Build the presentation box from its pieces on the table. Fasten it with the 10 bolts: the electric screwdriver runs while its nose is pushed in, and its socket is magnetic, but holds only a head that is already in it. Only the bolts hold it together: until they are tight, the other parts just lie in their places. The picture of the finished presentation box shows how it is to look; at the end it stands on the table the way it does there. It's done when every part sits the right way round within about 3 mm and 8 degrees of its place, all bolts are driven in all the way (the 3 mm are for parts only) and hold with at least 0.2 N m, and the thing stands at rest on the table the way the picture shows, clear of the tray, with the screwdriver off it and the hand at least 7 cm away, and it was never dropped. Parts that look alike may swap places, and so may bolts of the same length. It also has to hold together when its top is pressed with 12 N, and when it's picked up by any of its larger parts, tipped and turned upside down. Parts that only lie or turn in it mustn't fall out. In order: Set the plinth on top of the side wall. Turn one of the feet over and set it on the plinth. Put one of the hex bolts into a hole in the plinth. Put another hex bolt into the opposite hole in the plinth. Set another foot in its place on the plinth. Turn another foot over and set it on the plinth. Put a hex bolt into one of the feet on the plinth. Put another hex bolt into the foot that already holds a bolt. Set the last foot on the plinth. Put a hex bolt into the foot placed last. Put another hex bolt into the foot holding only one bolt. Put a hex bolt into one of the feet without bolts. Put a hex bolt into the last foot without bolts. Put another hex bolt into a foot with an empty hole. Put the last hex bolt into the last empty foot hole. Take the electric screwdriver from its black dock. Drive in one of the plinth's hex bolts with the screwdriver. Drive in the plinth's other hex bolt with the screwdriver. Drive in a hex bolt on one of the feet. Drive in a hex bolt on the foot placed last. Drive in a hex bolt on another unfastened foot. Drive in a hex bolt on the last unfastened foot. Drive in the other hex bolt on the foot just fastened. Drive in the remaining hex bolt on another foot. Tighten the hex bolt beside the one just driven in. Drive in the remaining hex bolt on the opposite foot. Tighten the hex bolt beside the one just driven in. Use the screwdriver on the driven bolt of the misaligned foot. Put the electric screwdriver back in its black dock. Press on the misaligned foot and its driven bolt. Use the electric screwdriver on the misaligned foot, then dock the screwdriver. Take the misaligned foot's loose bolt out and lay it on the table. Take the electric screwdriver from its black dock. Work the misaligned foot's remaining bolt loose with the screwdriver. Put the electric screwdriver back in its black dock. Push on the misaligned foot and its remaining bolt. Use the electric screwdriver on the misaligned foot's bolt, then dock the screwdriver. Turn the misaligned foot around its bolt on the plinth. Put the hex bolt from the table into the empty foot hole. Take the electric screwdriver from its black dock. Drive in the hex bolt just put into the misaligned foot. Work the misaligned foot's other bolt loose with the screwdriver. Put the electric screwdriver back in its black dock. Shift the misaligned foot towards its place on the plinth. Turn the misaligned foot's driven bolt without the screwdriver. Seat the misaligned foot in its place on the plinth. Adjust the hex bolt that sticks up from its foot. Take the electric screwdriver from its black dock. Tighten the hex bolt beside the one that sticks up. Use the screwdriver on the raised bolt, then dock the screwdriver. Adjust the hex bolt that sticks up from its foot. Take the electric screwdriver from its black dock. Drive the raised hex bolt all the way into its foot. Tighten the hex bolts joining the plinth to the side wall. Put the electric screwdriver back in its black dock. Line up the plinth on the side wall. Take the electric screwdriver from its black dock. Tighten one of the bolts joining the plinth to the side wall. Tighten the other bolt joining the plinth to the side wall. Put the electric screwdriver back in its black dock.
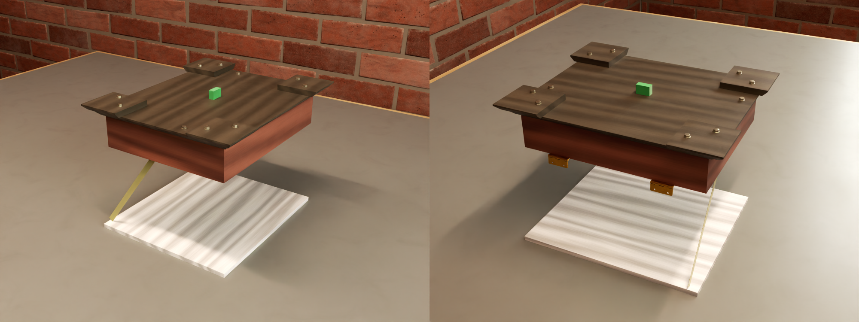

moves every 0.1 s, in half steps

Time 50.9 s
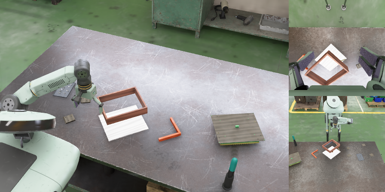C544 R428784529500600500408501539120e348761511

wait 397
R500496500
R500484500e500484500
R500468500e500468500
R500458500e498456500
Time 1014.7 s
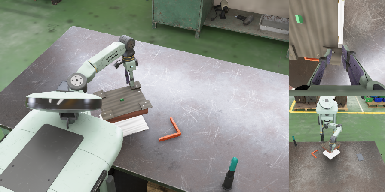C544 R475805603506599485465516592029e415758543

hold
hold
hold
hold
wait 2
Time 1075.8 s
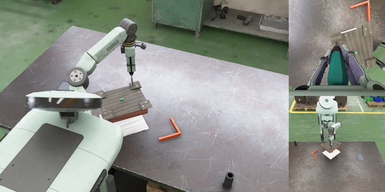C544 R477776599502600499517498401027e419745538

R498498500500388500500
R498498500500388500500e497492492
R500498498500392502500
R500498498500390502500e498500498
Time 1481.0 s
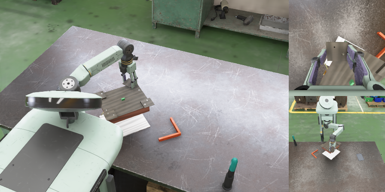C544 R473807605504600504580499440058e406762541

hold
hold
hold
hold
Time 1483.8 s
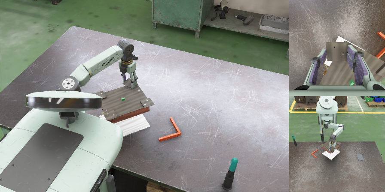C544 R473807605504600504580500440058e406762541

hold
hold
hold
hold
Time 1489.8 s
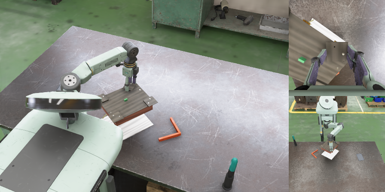C544 R473807598495600501538501592058e408754538

hold
hold
hold
hold
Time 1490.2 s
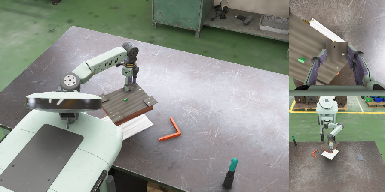C544 R473807598495600501538501592058e408754538

hold
hold
hold
hold
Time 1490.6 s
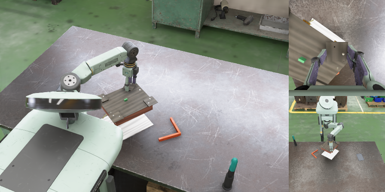C544 R473807598495600501538501592058e408754538

hold
hold
hold
hold
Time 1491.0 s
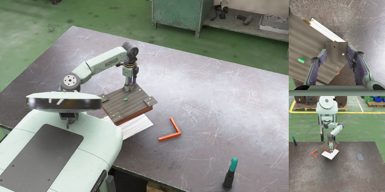C544 R473807598495600501538501592058e408754538

hold
hold
hold
hold
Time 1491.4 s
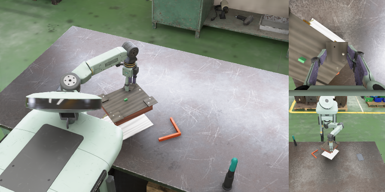C544 R473807598495600501538501592058e408754538

hold
hold
hold
hold
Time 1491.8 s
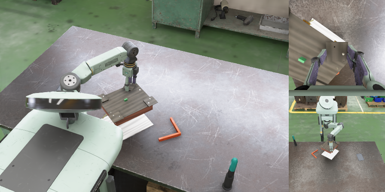C544 R473807598495600501538501592058e408754538

hold
hold
hold
hold
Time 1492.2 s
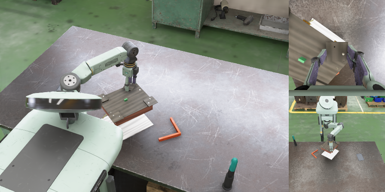C544 R473807598495600501538501592058e408754538

hold
hold
hold
hold
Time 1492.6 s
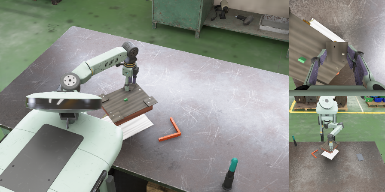C544 R473807598495600501538501592058e408754538

hold
hold
hold
hold
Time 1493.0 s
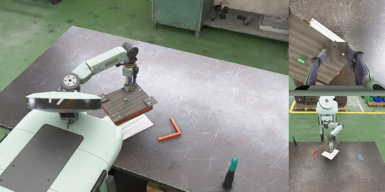C544 R473807598495600501538501592058e408754538

hold
hold
hold
R500498502502498500500
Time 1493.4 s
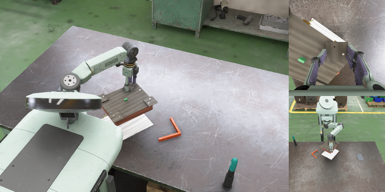C544 R473807598495600501538501592058e408754538

R500498502502504500500
R500498502502512500500
R498498502500518500500
R498498502500520500500
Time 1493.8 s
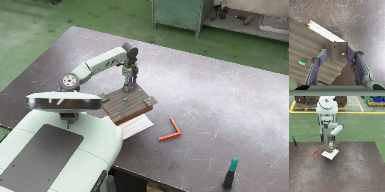C544 R473807598495600503544500590058e407754538

R498498502
hold
R500498502498502500500
hold
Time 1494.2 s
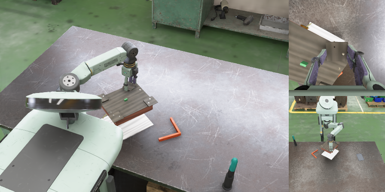C544 R473807598495600503549500587058e407755538

hold
hold
hold
hold
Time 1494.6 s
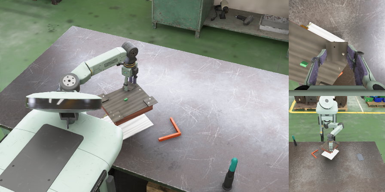C544 R473807598495600503549500587058e407755538

hold
hold
hold
hold
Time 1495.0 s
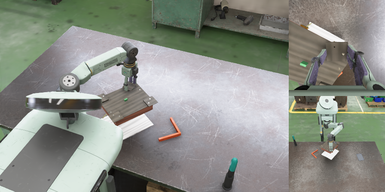C544 R473807598495600503549500587058e407755538

hold
hold
hold
hold
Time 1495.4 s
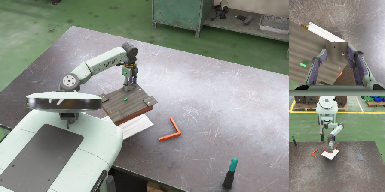C544 R473807598495600503549500587058e407755538

hold
hold
hold
hold
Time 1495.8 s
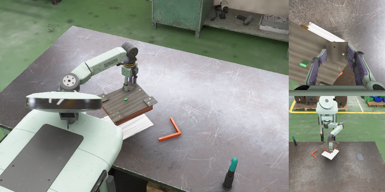C544 R473807598495600503549500587058e407755538

hold
hold
hold
hold
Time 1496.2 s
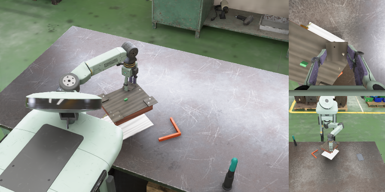C544 R473807598495600503549500587058e407755538

hold
hold
hold
hold
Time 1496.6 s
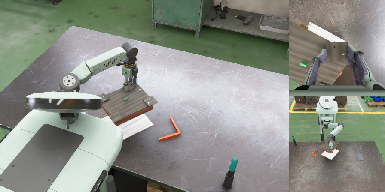C544 R473807598496600503549500587058e407755538

hold
hold
hold
hold
